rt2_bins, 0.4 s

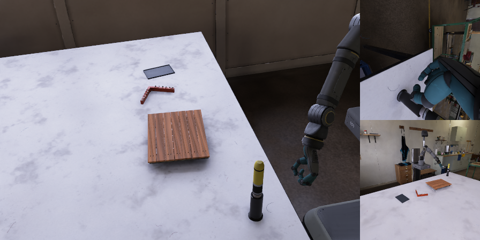R 505 194 876, 62 -15 -77, -13 95 -29, 4, tips 15 27 90, 15 52 92, 6 36 62. Base. Camera 969 1036 1802, -10 -80 -59, -98 17 -6

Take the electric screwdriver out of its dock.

0 149 148 135 143 95 88 241 128 128 128 128 128 128 128 128 128 128 128 128
